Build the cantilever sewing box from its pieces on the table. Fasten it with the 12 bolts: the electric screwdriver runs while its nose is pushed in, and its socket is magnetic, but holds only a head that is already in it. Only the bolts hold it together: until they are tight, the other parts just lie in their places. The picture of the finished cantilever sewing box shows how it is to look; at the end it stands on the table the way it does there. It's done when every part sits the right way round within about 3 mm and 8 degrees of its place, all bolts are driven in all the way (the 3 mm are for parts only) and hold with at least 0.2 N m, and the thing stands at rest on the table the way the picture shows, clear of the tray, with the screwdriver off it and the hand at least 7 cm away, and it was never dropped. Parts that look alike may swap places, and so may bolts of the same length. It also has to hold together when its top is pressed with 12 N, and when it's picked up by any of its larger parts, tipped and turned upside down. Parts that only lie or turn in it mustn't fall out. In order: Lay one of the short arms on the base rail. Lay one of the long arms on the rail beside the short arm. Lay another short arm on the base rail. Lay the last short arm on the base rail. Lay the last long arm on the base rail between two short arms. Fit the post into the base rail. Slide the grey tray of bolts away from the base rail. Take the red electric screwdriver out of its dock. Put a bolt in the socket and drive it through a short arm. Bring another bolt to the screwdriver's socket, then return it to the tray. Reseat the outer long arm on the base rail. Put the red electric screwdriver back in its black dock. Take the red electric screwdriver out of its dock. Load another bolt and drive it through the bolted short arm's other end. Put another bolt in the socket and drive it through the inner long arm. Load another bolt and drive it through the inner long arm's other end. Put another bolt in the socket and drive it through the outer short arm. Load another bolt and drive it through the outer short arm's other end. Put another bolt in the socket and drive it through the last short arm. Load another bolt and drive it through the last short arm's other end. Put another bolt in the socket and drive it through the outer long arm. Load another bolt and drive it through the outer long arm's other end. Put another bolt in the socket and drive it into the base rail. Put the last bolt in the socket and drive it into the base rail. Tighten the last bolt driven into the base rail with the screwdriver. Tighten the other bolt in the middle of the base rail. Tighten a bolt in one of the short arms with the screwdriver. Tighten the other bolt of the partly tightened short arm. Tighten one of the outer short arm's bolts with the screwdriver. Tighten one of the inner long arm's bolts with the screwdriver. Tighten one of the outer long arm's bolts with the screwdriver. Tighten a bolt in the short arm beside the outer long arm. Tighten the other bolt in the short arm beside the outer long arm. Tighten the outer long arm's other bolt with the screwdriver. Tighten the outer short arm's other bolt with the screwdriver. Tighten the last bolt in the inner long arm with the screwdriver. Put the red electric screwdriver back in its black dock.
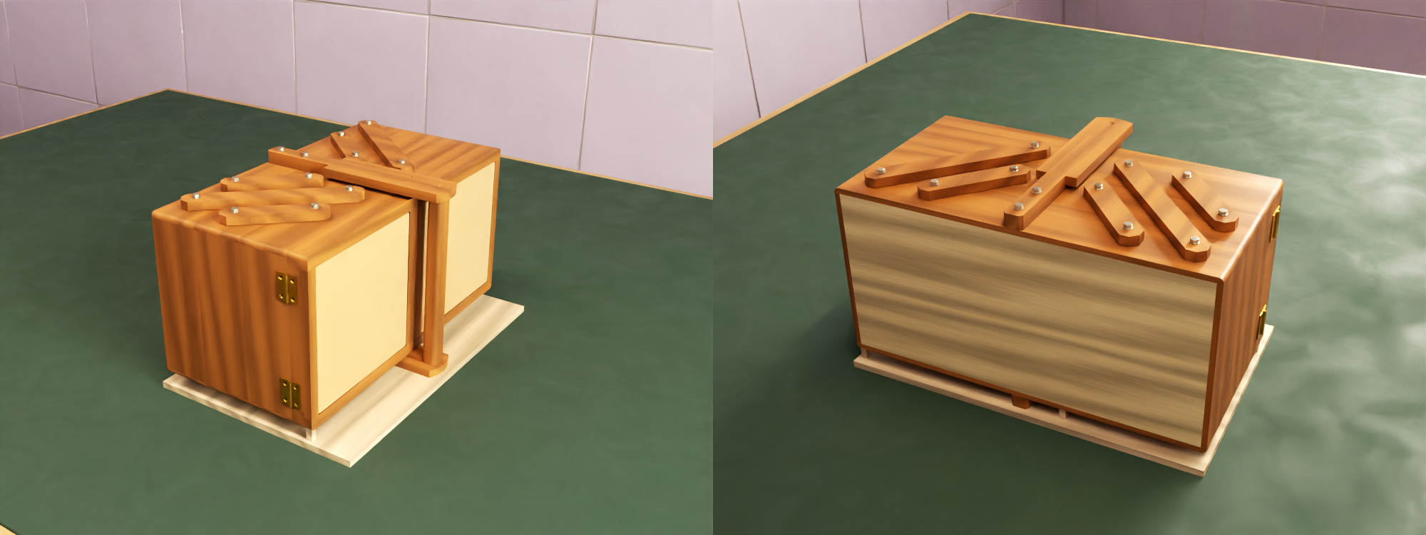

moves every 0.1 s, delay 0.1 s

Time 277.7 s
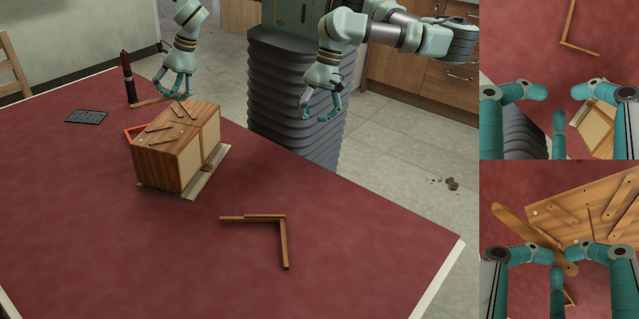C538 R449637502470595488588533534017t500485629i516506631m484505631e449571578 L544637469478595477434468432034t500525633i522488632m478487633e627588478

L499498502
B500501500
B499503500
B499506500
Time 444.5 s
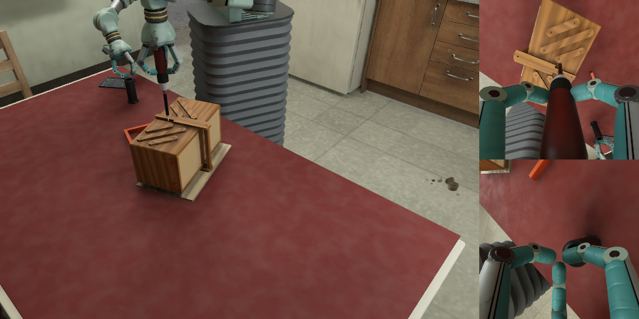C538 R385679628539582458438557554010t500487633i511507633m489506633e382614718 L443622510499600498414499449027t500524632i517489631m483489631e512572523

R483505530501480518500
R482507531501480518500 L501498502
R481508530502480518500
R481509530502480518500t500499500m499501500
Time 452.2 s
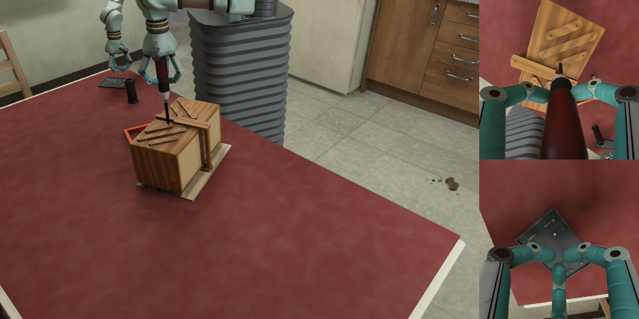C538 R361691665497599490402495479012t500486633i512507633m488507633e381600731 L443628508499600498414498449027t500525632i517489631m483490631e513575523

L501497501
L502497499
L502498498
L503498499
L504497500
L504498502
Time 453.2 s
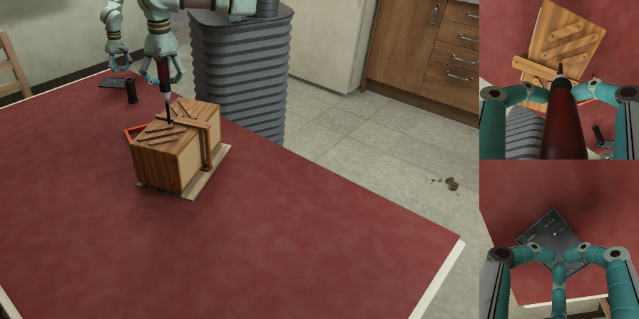C538 R361691665497599490402495479012t500486633i512507633m488507633e381600731 L444628508499600498414498449027t500525632i517489631m483490631e514576523

L499497502
hold
hold
L500497500
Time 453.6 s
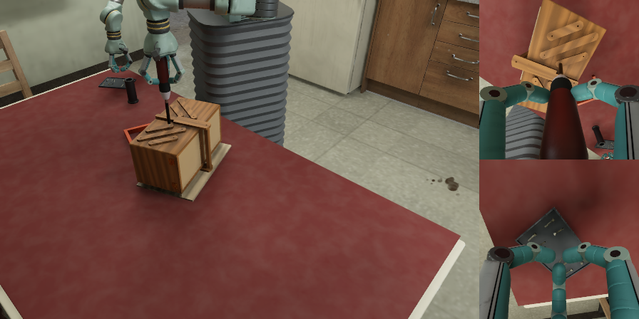C538 R361691665497599490402495479012t500486633i512507633m488507633e381600731 L444628508499600498414498449027t500525632i517489631m483490631e514576523

L501497500
L502497501
L503497502
L503498503
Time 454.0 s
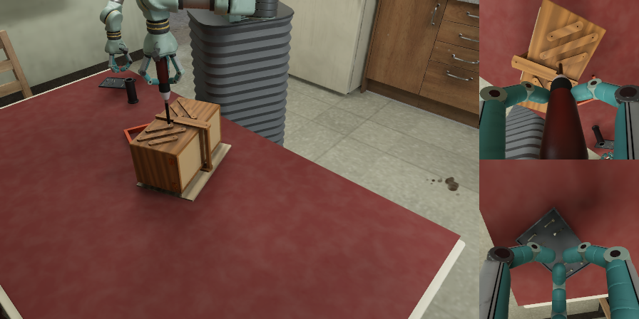C538 R361691665497599490402495479012t500486633i512507633m488507633e381600731 L444628508499600498414499449027t500525632i517489631m483490631e513576523

L502498503
L501498503
L500498503
Lm516510487
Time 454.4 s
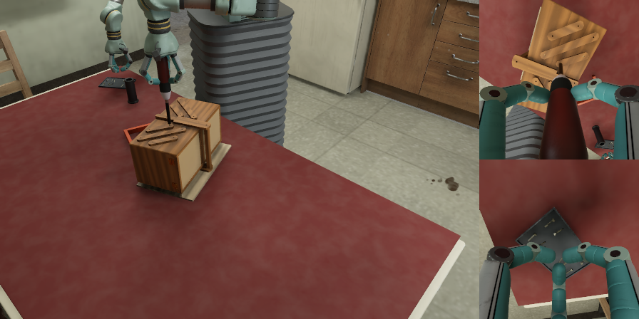C538 R361691665497599490402495479012t500486633i512507633m488507633e381600731 L444628508499600498414498449027t500525632i517489631m483490631e514576522

L500499502
L500499501i481514482
hold
hold
hold
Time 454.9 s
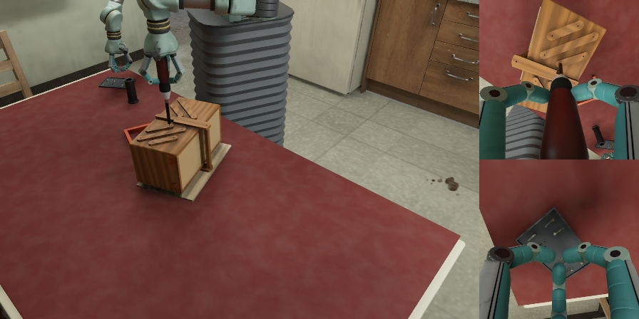C538 R361691665497599490402495479012t500486633i512507633m488507633e381600731 L444628508499600498414498449027t500525632i517489631m483490631e514576522

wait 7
L500497502
hold
hold
hold
hold
hold
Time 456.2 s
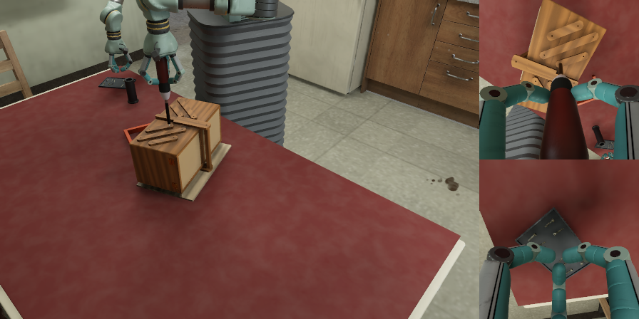C538 R361691665497599490402495479012t500486633i512507633m488507633e381600731 L443628508500600498414499449027t500525632i517489631m483490631e513576523

hold
hold
hold
hold
Lm516510488
hold
hold
hold
hold
Li481514483
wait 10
Lm515510488
hold
Lt500486491
Li482514483
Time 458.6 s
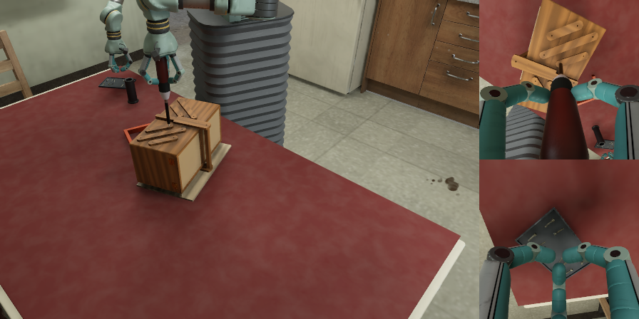C538 R361691665497599490402495479012t500486633i512507633m488507633e381600731 L443628508499600498414498449027t500525632i517490631m483490631e514576523

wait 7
R501505499 L501498501
R501514494m501500500
R502525488 L501500501
R502534483499499500500 L501502501
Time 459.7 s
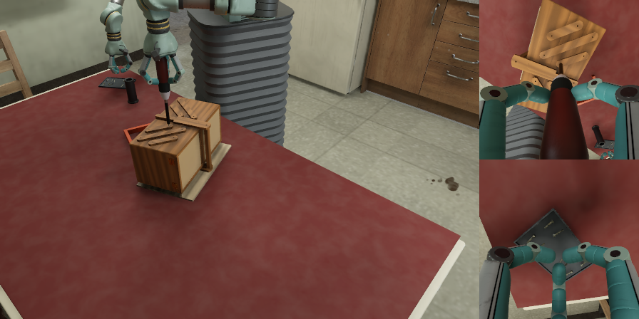C538 R361695663497599490402495479012t500486633i512507633m488507633e381603729 L443628508499600498414498449027t500525632i517490631m483490631e514576523

R502536484 L501503501
R501533488 L501504501
R501526493
R501519497t500501500i499500500m500499500 L501503501
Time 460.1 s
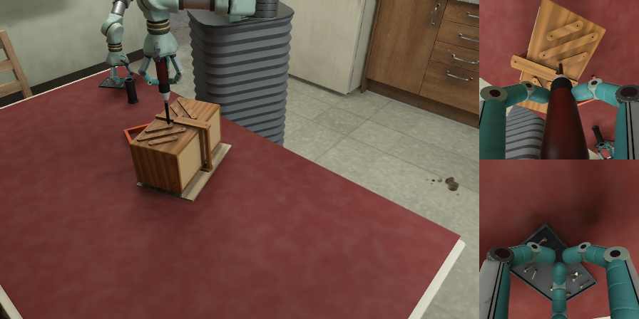C538 R362704659497599490402495479011t500486633i512507633m488507633e381609724 L443629508499600498414498449027t500525632i517490631m483490631e514576522

R501514500
R501511501
R501508501
L501502501t500485491i482514483m515510489
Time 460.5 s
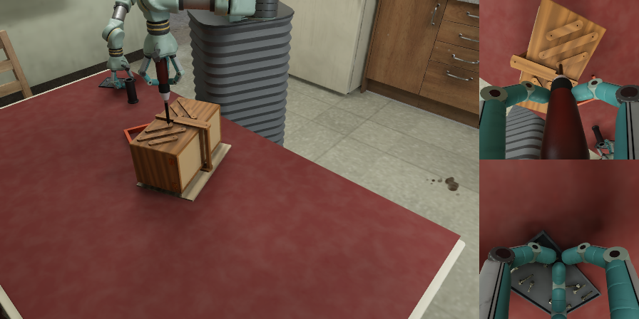C538 R362708658497599489402494479010t500487633i510506631m488506633e382613722 L443629508499600498414498449027t500525631i517490631m483490630e513576522

Ri501500502
hold
Rt500502499i499499500m503499498
R501505502t500504497i496498498m506497496 Li482514484
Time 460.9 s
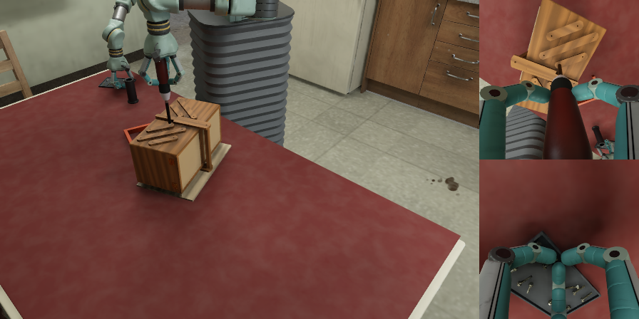C538 R362709658497599489402494479009t500487632i510506631m488506632e382613722 L443629508499600498414498449027t500526632i517490630m483490630e513576522

Rt500505497i495497497m507496495
hold
R501504502i498498500
Ri498499500m503496498 L501502501
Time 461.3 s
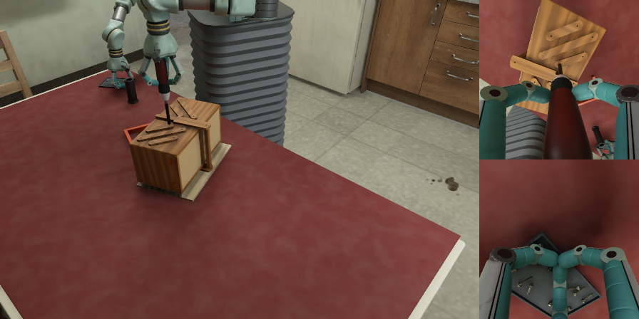C538 R362709658497599489402495479002t500490630i507504628m493506630e382613721 L443629508499600498414498449027t500526632i517490630m483491630e513576522

Rt500503499
Ri497499499
Rm503496498 Lm514510489
R501503502
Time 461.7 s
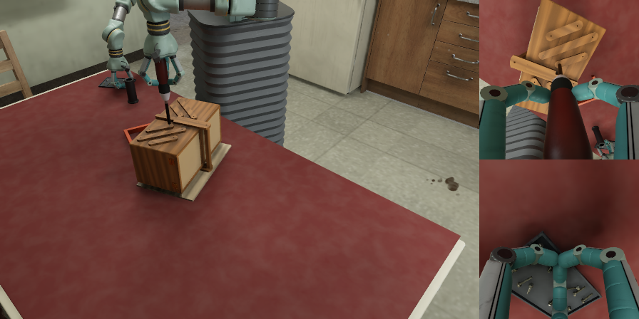C538 R362709658497599489402495479001t500490630i507504629m493505630e382613721 L443629508499600498414498449027t500526632i517490630m483491630e513576522

R501499502m503495498 L501502501
R501495502
R501489502t500504499
R501483502
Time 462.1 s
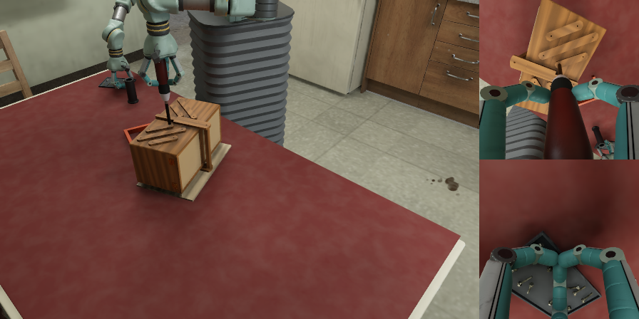C538 R362709658497599490402495479001t500490631i507503629m493505631e382613721 L443630508499600498414498449027t500526632i517490630m483491630e513576522

R501479501t500505498i497498498m503495497
R502479501t500505497i496498498
R501485501m505496497 L502502501i485516485m517507489
L500502500m518507489
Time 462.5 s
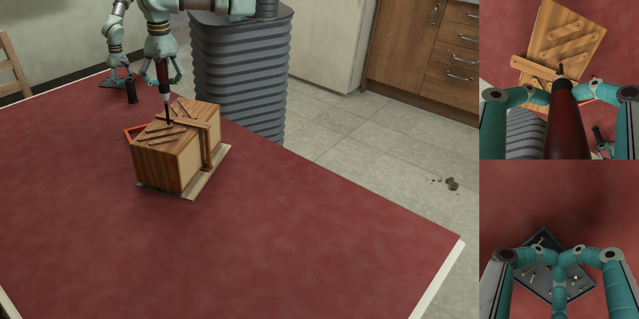C538 R362703659497599490402494479000t500492631i506503630m493503630e381610723 L444629508499600498414498448027t500526631i514489630m481492631e514576522

Rt500504498i496498498 Li485516484
R500500501 L500498501500500500500
L500497502i485517484m517507489
Ri495497498m505497497 Lt500484490
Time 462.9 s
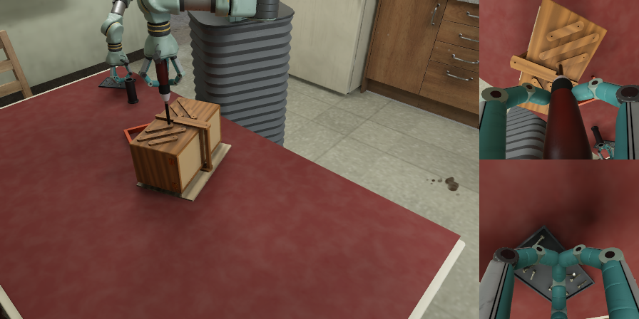C538 R362702658497599490402495479000t500492631i506504630m494503631e381608723 L444629507499600498415498448027t500526632i515489630m481492630e514576522

Rt500504497i495497497
hold
Rt500505497m506497496 Li484516485
Li484516484m515507490
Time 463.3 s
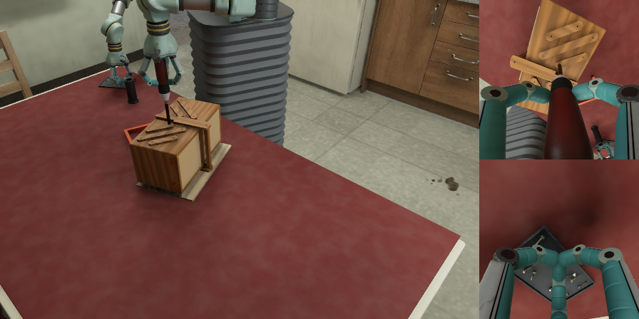C538 R362702658497599490402495479000t500492632i506503631m494503631e381608723 L443629508499600499414498448027t500526632i517490631m483491630e514576522

hold
Ri495497497
hold
hold
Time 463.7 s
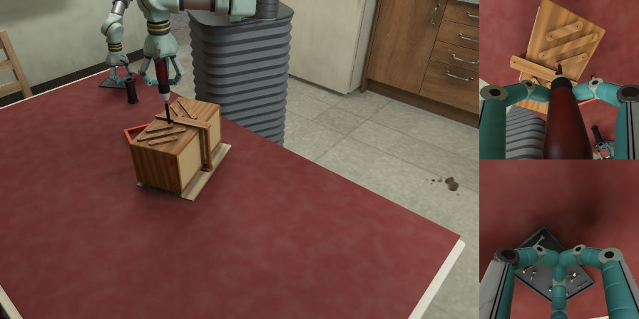C538 R362702658497599490402495479000t500492632i506503631m494503631e381608723 L443629508498600498414498448027t500526632i518491631m485491630e514576522

Lm513509490
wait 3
Lm512509491
hold
Li482514484
hold
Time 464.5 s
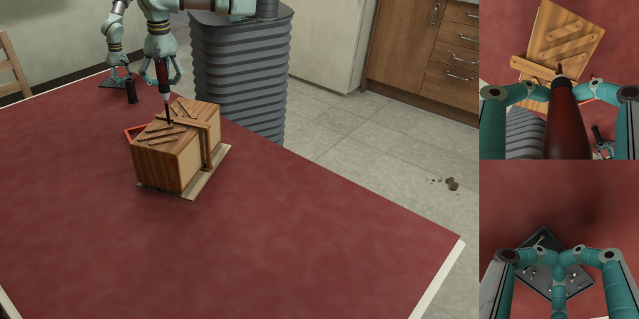C538 R362702658497599490402495479000t500492632i506503631m494503631e381608723 L443629508498600498414498448027t500526632i518491631m485491630e514576522

hold
Lt500483489
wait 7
Lm512510491
hold
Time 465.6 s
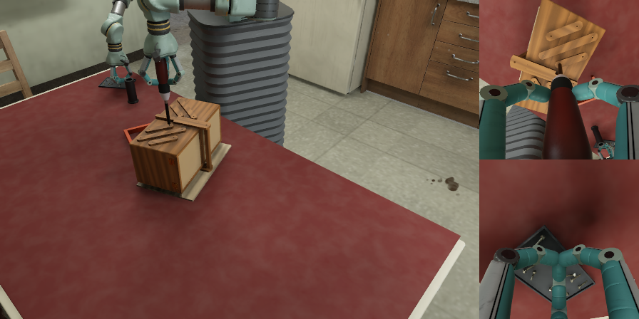C538 R362702658497599490402495479000t500492632i506503631m494503631e381608723 L443629508498600498414498448027t500526632i518491631m484491630e514576522

hold
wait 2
R500498501t500503498i496498498m504498497 Lm511510491
R500497501t500501499i499500499m501499499 L501500502
R500493501500503500500t500495500i505503501m495503501
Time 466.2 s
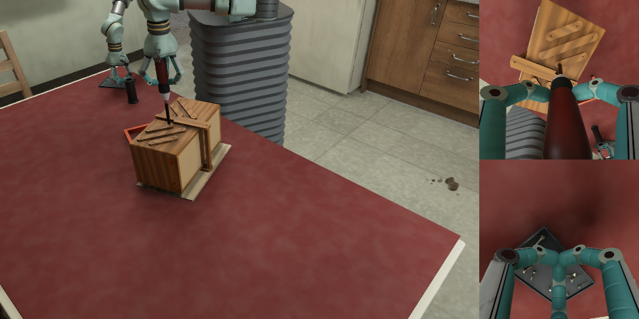C538 R362702658497599490402495479000t500492632i506503631m494504631e381608723 L443629508498600498414498448027t500526632i518491631m484491630e514576522

R500487501500506500500t500494501i506503502m494503502 L501502502t500484489
R499486501500513499500i505503502m495503501 L501503502
R498488502501518498500 L501504502t500483489
R498492502501523498500t500499500 L501504502
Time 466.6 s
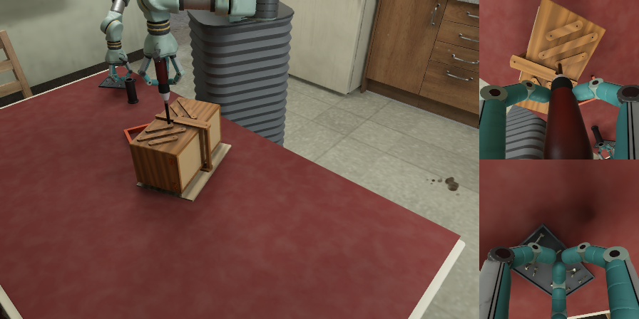C538 R361699658496599490401495486010t500487633i511506632m489506633e381607724 L443629508498600498414498448027t500527632i517491630m484491630e514576522

R497495502501525498500
R497496501501526498500
R497497501501527498500 Li483514485m511509492
R498496501501527498500
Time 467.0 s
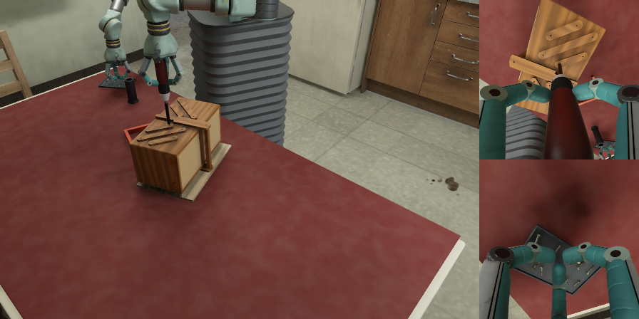C538 R360698659496600492401497511012t500486633i512507633m488507632e381607724 L443629508498600498414498448027t500527632i517491630m484491630e514577522

R498496501502527498500
R498496501502527498500
R498496502502527498500
R498496502501527499500
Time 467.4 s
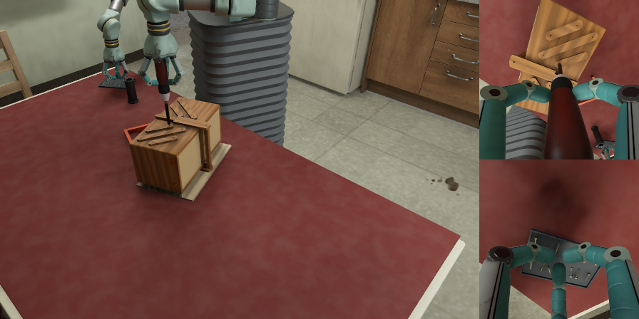C538 R360697659497600495408499538012t500486633i512507633m488507632e381607723 L443629508498600498414498448027t500527632i517491630m484491630e514577522

R498496502501526499500
R498497502501526499500
R498497502501526499500
R499497501501527499500 L501503501
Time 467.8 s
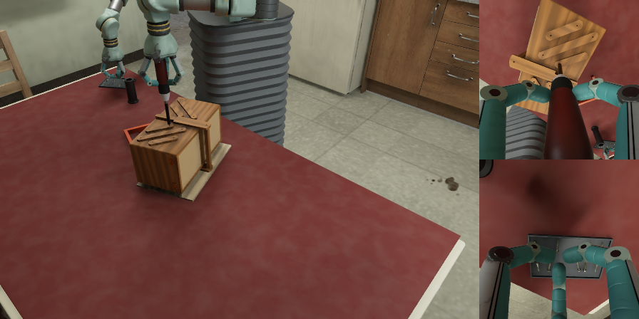C538 R359696659497600497421500562012t500486633i512507633m488507632e381608722 L443630508498600498414498448027t500527632i517491630m484491630e514577522

R499496501501527499500
R498496501501527499500
R498497501501527499500 L501502502
R498497501501527500500 L501501502
